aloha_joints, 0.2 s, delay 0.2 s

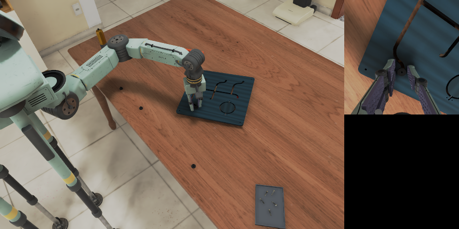R joints -25 90 84 95 -92 -97 -135, 716 -207 41, -2 0 -100, 90 -44 -2, 26. Torso joints 582. Base. Camera 198 -920 1014, 31 57 -76, 80 -59 -11
[-0.432, 1.577, 1.460, 1.662, -1.605, -1.685, -2.352, 0.21, 0.582, 0.000, 0.000, 0.000]

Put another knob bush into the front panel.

[-0.425, 1.609, 1.414, 1.650, -1.641, -1.728, -2.353, 0.22, 0.582, 0.000, 0.000, 0.000]
